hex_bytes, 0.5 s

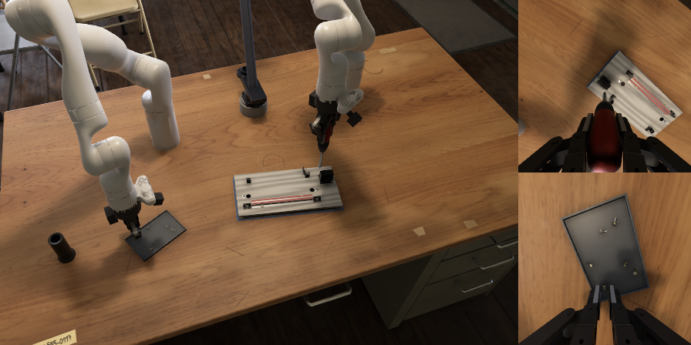R -344 1058 664, 0 100 0, 42 0 -91, 11. L 184 897 882, 2 100 -1, -66 1 -75, 32. Camera 1109, 0 77 63, 100 0 0

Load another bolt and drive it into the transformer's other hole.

80A8038D0800803772DF081B80493B7EF80E801FFF
